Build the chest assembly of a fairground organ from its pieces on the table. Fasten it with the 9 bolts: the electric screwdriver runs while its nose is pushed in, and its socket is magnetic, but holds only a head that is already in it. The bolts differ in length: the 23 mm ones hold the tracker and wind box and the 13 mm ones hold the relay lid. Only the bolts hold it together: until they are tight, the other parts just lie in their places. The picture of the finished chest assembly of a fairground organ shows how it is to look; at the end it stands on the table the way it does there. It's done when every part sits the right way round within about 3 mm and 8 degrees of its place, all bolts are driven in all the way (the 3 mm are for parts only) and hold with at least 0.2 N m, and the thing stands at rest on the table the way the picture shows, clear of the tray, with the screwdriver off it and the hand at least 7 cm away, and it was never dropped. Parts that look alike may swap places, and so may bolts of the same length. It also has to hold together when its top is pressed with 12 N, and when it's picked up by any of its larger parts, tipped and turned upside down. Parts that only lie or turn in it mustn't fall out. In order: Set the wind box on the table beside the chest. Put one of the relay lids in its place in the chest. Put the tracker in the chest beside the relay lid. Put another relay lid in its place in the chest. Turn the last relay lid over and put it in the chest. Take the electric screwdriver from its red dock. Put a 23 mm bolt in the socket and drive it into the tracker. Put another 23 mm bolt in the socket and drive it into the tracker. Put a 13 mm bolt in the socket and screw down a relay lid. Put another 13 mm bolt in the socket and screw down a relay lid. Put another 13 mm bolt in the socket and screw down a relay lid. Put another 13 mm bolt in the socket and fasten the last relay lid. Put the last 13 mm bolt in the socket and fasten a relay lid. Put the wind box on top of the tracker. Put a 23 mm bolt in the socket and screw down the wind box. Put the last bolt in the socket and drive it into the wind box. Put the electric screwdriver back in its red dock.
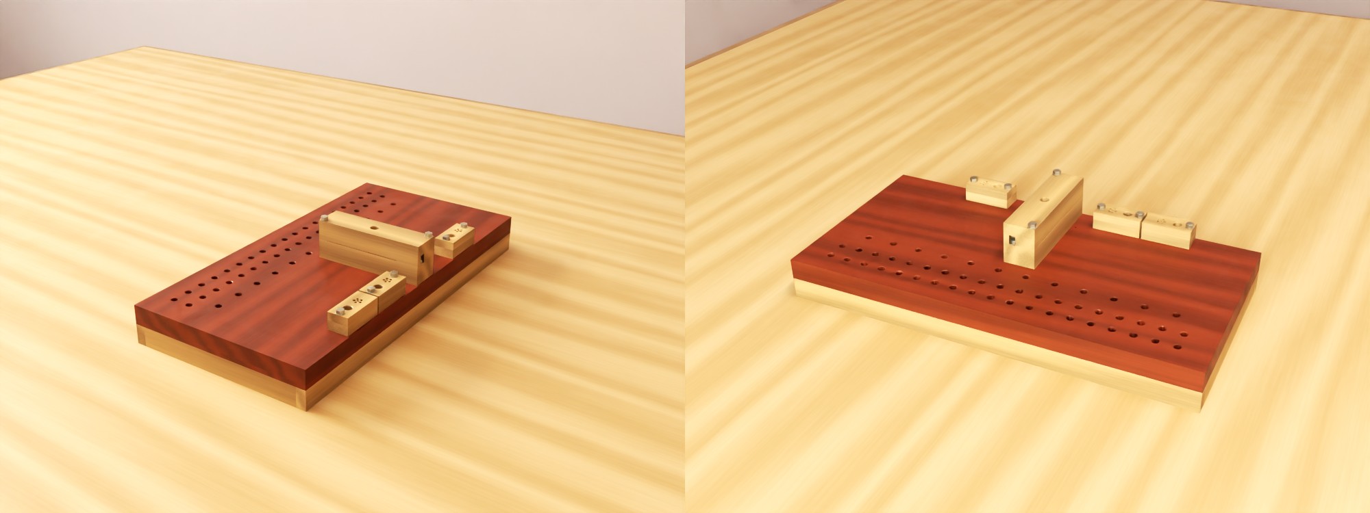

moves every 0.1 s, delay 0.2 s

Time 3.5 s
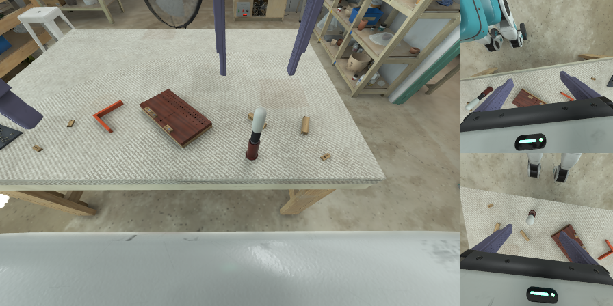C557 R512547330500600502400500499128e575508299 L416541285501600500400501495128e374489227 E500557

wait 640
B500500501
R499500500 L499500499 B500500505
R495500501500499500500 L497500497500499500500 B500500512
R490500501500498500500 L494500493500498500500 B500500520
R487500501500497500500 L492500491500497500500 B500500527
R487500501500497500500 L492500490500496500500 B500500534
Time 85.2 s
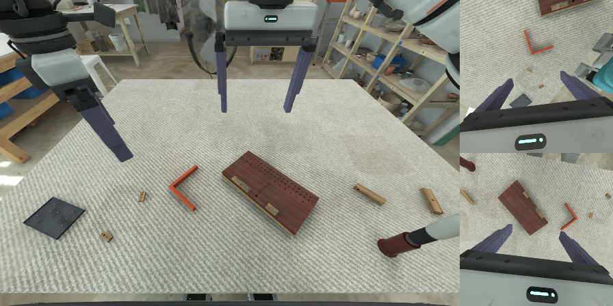C547 R513551327500600502400500499128e575513297 L438563314500600500567500426128e381503264 E500548

hold
hold
hold
hold
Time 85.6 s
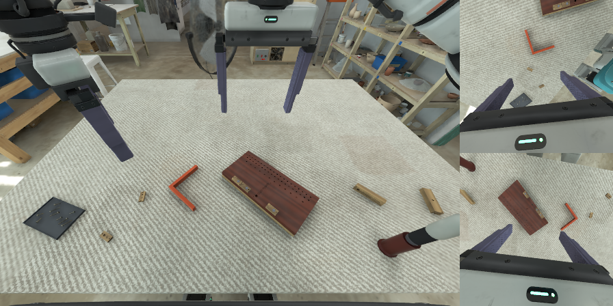C548 R513551327500600502400500499128e575513297 L438563314500600500568501426128e381503264 E500548

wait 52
R502501500500501500500e503497498 L499502499500501500493
R506503499500504500500 L497505496500503500500
R514506498500509500493e517495494 L494511493500507500460
R524510498500515500500e528491489 L490519490500511500460
R534513497500521500460e535488484 L486527486500515500460
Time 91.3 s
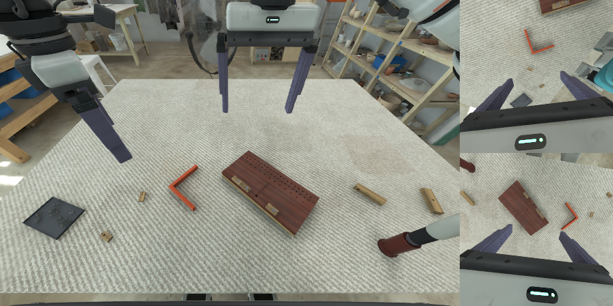C548 R514551327500600502400500502128e577512297 L438564314500600500566500425128e380504264 E500548

R540517496500525500460e539492481 L482532483500518500460
R542518496499527500460 L480534481500520500460
R544518496499527500460 L480535480499521500460
R544518496500527500460e536509479 L481535481499521500460
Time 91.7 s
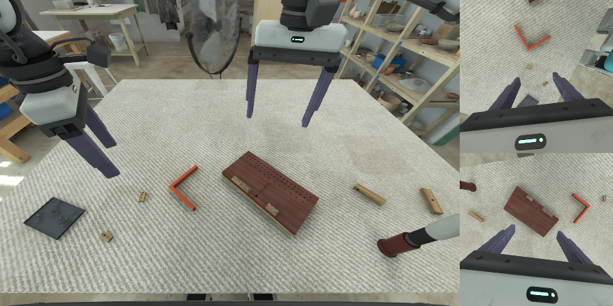C548 R527557326501600502405500531102e591508290 L432575307500600501548501412088e373511258 E500548

R544517496500528500460 L481535481500521500460
R544517496499528500478 L480535481500521500468
R543518496499527500500 L480535481500521500500
R544519496500527499500 L480536482500521500500
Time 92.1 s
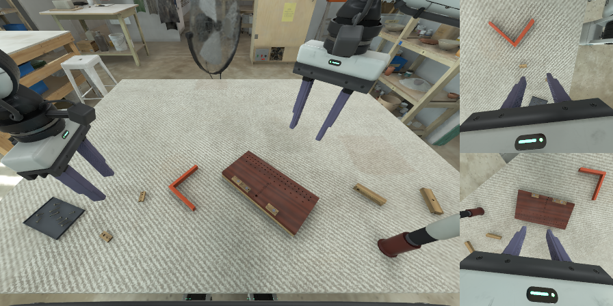C548 R546565325501600502426499568046e607512282 L423590298500600501518501402048e366522247 E500548

R545519496500527499500 L480535482500521501500
R544518496500527500500e522510474 L481535481500520501500
R544517495499527500500 L483535483500519500500
R544516495500527500500 L485533486500516500500
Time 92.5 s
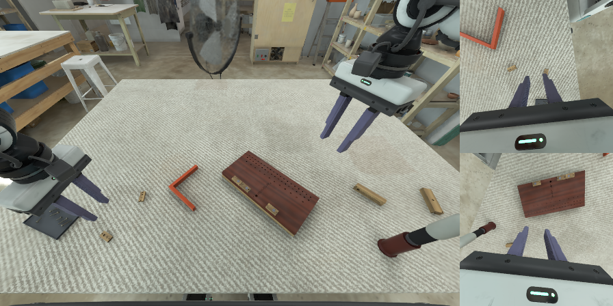C547 R566573324501600501460500592043e619518271 L414606289500600501485501401035e362532235 E500548

R544518496500528499500 L488528490500512500500
R544518497500528499500 L493521494500508501500
R544518497500527500500 L497514497
R544518496500527500500 L499508499
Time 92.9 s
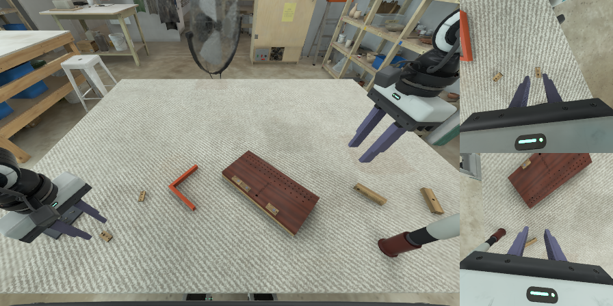C547 R585580322501600500502500600043e628523260 L407620283501600501462501408035e361537225 E500548

R544518495500527499500
R544518495500527499500e507505482
R544518495500527500500
R543517495500527500500
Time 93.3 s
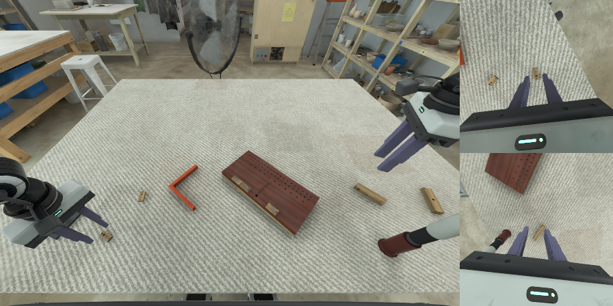C547 R605588321501600499543500591043e632528250 L406624282500600501459501409035e361537225 E500548

R544518494500528499500
R544518494500528499500
R544518495500527499500
R545518496500527499500
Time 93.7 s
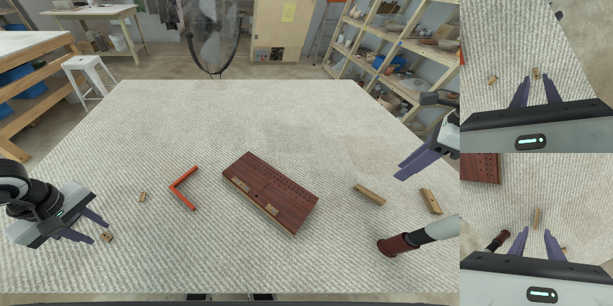C548 R625597319501600499576501565043e635531243 L406625282500600501459501409035e361537225 E500548

R544518497500527500500
R543518496500527500500
R543518497501527499500
R542518498501527499500
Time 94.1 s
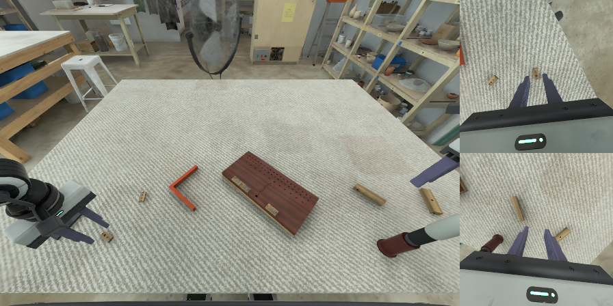C548 R644605317499600498596501528043e635533242 L406625282500600501459501409035e361537225 E500548

R541519497500526499500
R535519497500522499500
R526519498500516499500
R517517499500510499500
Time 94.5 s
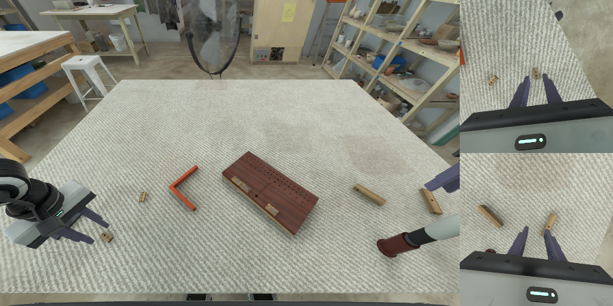C547 R663614315499600498599501487043e634535247 L406625282500600501459501409035e361537225 E500548

R509514500500505499500
R503509500
hold
R500500500
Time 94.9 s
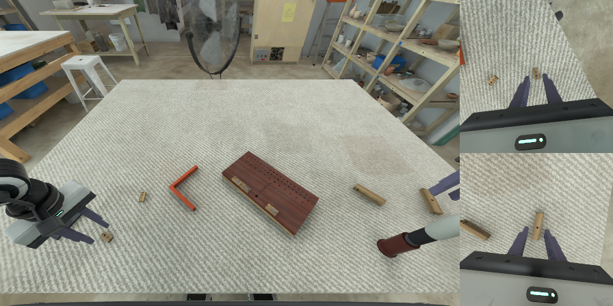C548 R672621314499600498595500470043e632538252 L406625282500600501459501409035e361537225 E500548

hold
hold
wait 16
R501502500500500500497
R501505500e499498502
